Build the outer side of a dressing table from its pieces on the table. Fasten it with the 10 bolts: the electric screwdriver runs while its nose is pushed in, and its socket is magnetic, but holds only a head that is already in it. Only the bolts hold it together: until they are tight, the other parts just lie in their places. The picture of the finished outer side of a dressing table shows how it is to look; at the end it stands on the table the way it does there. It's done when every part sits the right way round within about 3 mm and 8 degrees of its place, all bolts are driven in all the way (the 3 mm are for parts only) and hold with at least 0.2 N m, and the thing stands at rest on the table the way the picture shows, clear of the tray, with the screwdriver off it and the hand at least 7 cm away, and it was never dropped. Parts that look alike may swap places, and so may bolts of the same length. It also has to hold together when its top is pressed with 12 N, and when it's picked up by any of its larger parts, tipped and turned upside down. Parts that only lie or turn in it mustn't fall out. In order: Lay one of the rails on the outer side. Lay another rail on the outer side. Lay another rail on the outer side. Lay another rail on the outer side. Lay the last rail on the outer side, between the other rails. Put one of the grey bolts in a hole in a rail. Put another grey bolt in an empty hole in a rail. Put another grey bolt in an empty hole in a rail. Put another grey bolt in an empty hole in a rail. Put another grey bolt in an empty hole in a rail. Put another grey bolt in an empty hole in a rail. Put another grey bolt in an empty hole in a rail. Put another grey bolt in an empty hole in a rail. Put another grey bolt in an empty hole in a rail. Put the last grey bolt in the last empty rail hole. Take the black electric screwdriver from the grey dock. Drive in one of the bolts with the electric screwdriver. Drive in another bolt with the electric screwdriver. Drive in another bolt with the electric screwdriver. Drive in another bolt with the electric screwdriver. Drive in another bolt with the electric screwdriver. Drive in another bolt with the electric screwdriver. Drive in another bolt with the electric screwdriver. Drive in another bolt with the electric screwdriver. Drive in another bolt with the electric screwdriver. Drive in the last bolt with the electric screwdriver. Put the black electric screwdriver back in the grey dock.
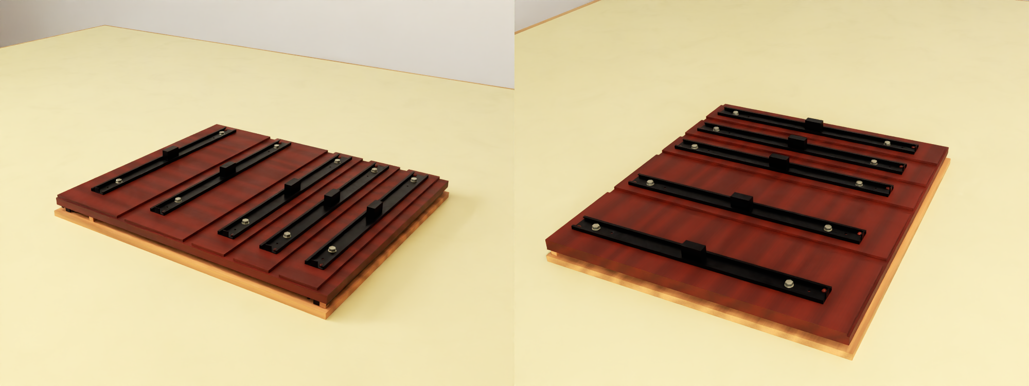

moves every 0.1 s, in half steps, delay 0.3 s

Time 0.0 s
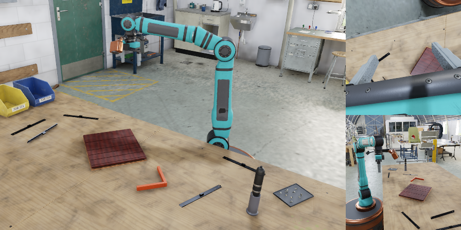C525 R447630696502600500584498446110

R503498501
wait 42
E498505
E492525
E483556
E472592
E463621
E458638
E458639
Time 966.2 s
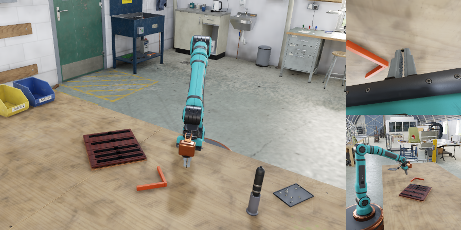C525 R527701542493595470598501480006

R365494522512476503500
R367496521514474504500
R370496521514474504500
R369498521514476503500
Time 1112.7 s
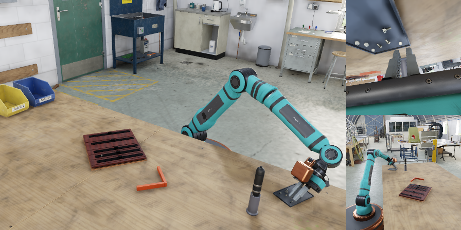C525 R635709503435570469543500410013

R501504503502500501497
hold
R499502502502500501497
hold
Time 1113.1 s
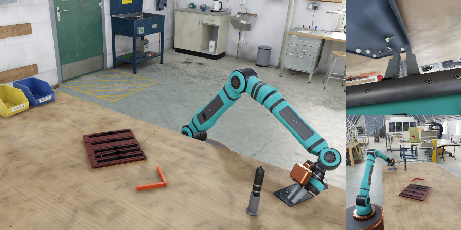C525 R634712503435569468543499410013

hold
hold
hold
hold
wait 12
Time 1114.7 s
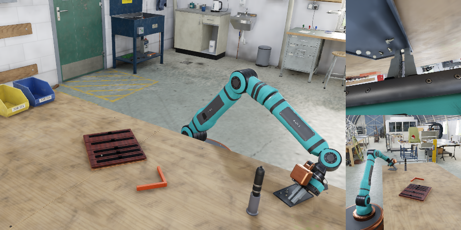C525 R634713503434569469543500410007

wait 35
R498498504
R505490509503500495500
R513480515505498489500
R532476531510496478500
R549476546515494469500
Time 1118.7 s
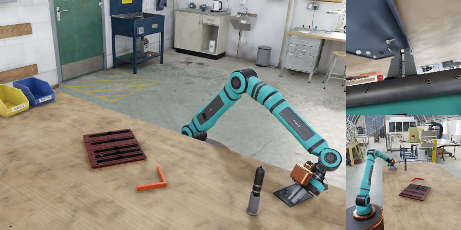C525 R634713503434569469543500410007

R566484556518494462500
R573488563520494459500
R575494560521492459500
R569494558520492461500
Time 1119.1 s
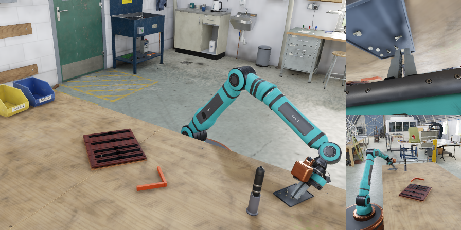C525 R640710508444578472545500411007

R554496547517494468500
R540498536514496478500
R527498522511498485500
R517498514
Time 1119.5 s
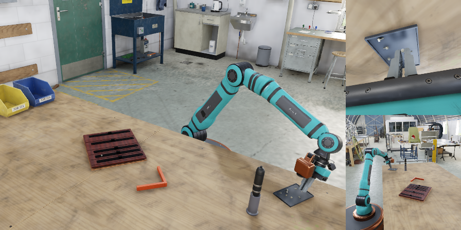C525 R652710518465592481549500413007

R511498509503500495500
R504500505
hold
hold
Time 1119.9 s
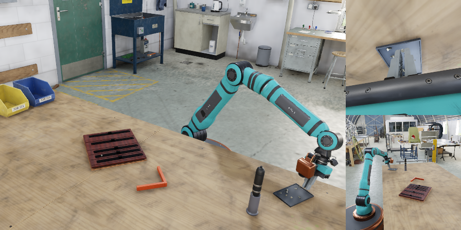C525 R657710522473595486550501413007

hold
hold
hold
R501496503
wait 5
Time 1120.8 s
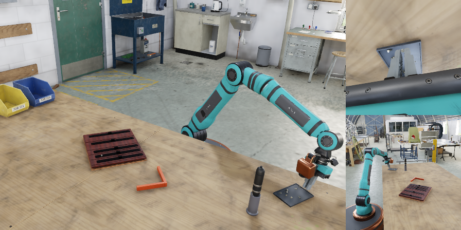C525 R657710522473595486550501413007

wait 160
R499498502499500497500
R500502500502502492500
R498504499503502490500
R498508499
R499508502
R501506503
R501504503
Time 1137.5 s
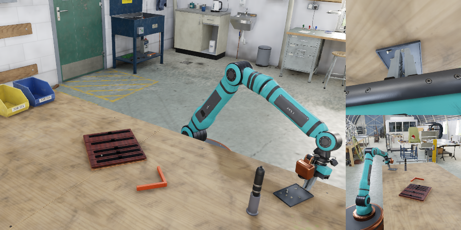C525 R657711522477596487549500413007

hold
R499500502
hold
R499498502500500500504
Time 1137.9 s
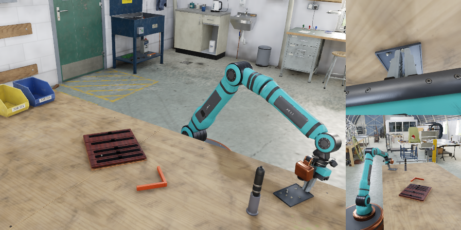C525 R657713522478597488549500413007

hold
hold
hold
R501496503497500501500
R501496503493500508500
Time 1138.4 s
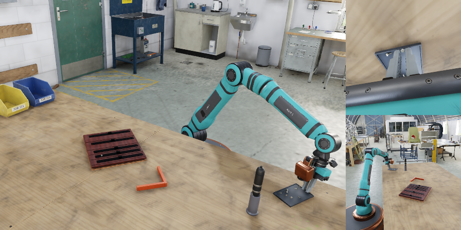C525 R657713522478597488549501413011

R501494503490500517500
R502494505484500528504
R502494504480502535500
R502492504477502540500
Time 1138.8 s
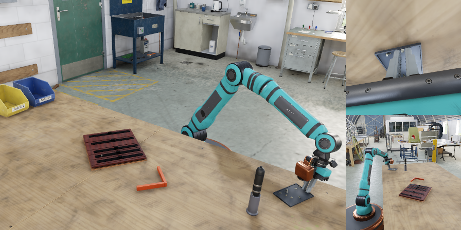C525 R657713522475596486549500413011

R503492502477502540500
R501492503479500538500
R503492504480500532500
R502492505484500525503
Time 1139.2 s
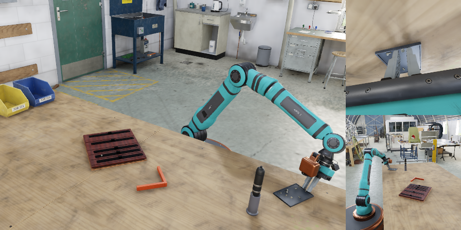C525 R658712522457587476549500413015

R503492504488500518500
R498494503493500512497
R499496502496500507500
hold
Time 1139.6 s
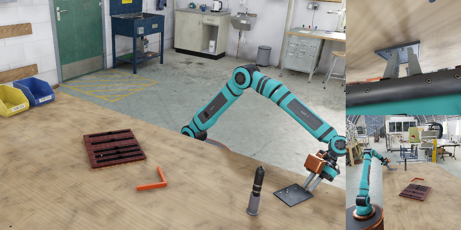C525 R658711522442574467549499413018

R501496503499500502500
hold
hold
R499496502500500500503
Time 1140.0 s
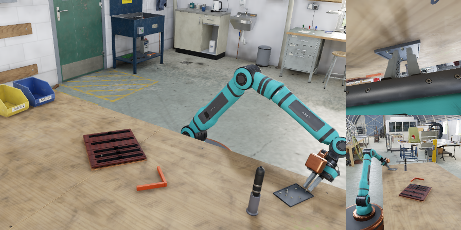C525 R658711522439571465549499413015

hold
R499496502500500500497
hold
hold
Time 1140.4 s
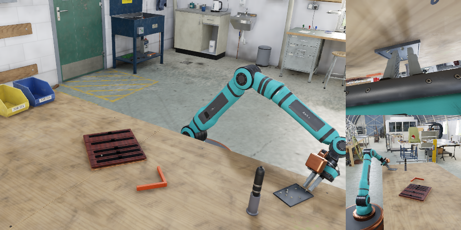C525 R658711522439571465549499413018

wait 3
R501498503500500500503
hold
R501498503500500500497
hold
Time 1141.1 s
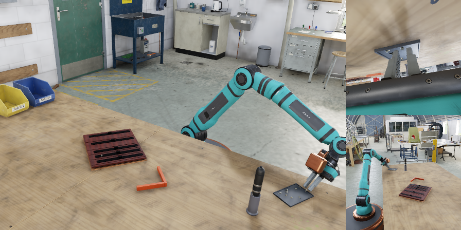C525 R658710522439571465549500413015

hold
hold
hold
hold
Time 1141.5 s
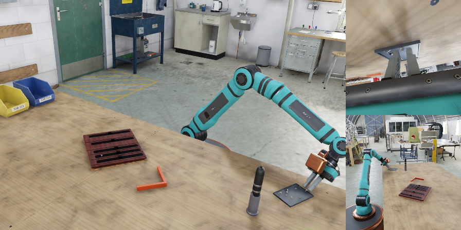C525 R658711522439571465549500413014

hold
R499496502499500502503
hold
R499496502500500500497
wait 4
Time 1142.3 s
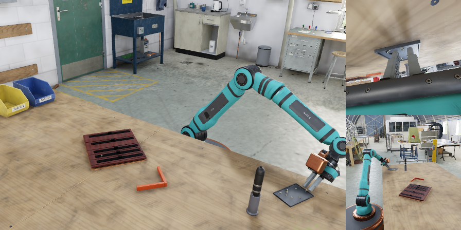C525 R658711522438570465549500413016

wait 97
R498498503498500499503
R496500503
R495502502499500502497
R496502500
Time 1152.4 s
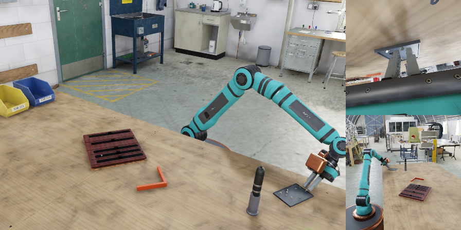C525 R658711522438571465549500413015

R496502500500498500497
hold
hold
R499496502500500500500
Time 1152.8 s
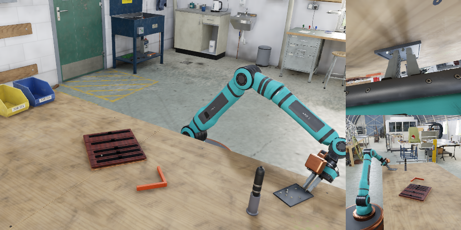C525 R658711522438570465549500413011

hold
hold
hold
hold
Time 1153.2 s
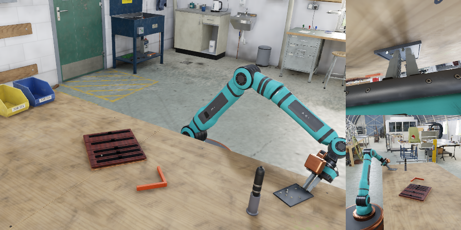C525 R657711522439571465549500413011

R501498503500500500497
hold
R501498503500500500497
hold
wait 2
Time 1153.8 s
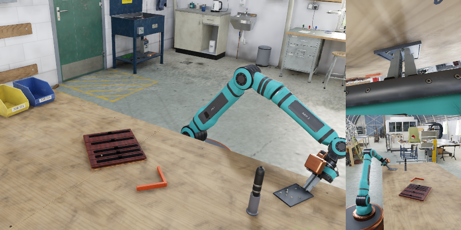C525 R657712522439571465549500413007

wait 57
R499492502
R498472503
R491448504
R468428507499494497500
R439426511503488495500
R404440514504482493500
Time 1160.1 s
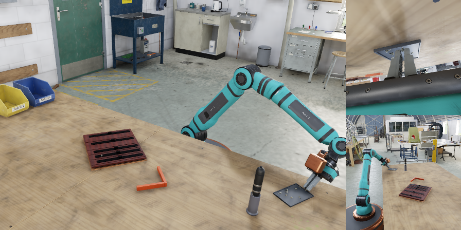C525 R657710522439571465549500413006

R380462517505478491500
R370482517506476490500
R369492517508476491500
R371496519510476490500
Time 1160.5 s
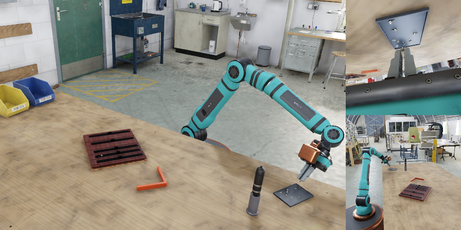C525 R646699523443573462555500417006

R373498521509476492500
R374496521508476491500
R373494519508476491500
R373496517508476491500
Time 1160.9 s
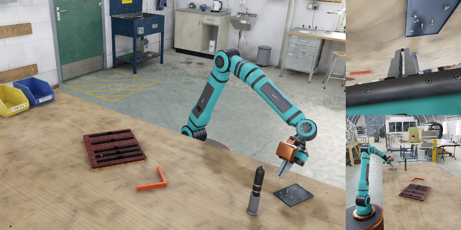C525 R624698526453578459567501425006

R372496518510476493500
R372498524510476494500
R373498528511476494500
R374496525510476493500
